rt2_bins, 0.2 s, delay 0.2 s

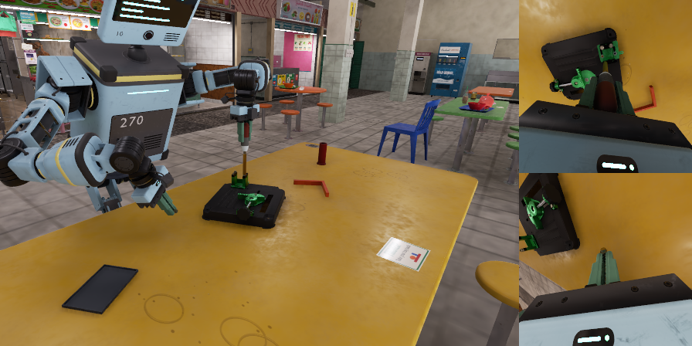R 534 -206 110, 5 48 -87, 36 -82 -43, 4. L 468 186 237, -1 0 -100, 0 100 0, 30. Base. Camera 1229 -688 529, -58 74 -35, 78 63 3

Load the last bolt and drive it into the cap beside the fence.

0 124 142 133 126 89 183 255 128 128 128 128 128 128 253 128 128 128
